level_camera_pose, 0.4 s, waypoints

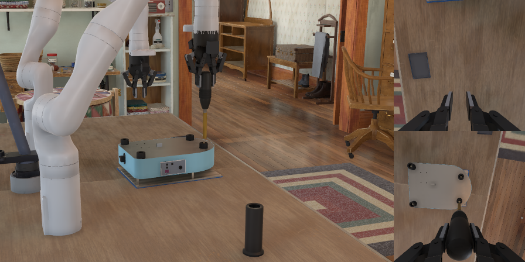R 27 258 1737, -1 100 1, 89 0 46, 37. L -212 363 2126, 0 100 0, -94 0 -34, 24. Camera 565, 0 24 97, 100 -1 0
R507565684499600501589500546037 L447591781500600500406500466024

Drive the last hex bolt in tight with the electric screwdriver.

R506567686500600501589500546027
